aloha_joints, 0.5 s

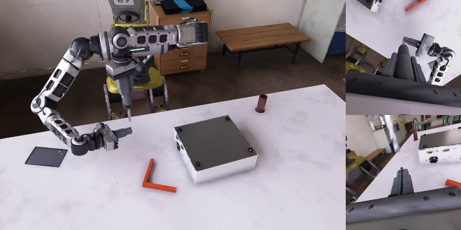R joints 33 45 -46 91 -46 78 -90, 364 -92 863, -34 93 -16, 94 34 0, 2. L joints 118 0 -88 82 -63 96 109, 360 -80 1070, 1 0 -100, 42 -91 0, 30. Torso joints 345. Base. Camera 1271 -139 1710, -74 19 -65, 25 97 0
[2.063, -0.001, -1.529, 1.432, -1.094, 1.672, 1.897, 0.27, 0.571, 0.780, -0.804, 1.594, -0.809, 1.358, -1.571, 0.01, 0.345, 0.000, 0.000, 0.000]

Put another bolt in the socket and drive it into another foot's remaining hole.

[2.065, -0.001, -1.528, 1.431, -1.093, 1.674, 1.897, 0.00, 0.605, 0.807, -0.781, 1.666, -0.789, 1.340, -1.489, 0.00, 0.345, 0.000, 0.000, 0.000]
